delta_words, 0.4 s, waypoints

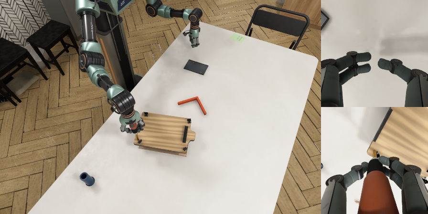R -171 889 470, 2 100 0, 93 -2 35, 18, tips 0 -18 145, 12 16 146, -12 18 146. L 183 1043 1237, 0 100 1, -31 -1 95, 11, tips 0 14 130, 12 -14 131, -12 -14 131. Base. Camera 1088, -4 83 56, 100 5 0

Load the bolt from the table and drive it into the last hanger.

R near 2 ccw 34 close 14t500530484i500477490m500472486 L near 1 close 1i500500500m500501500 B500500500
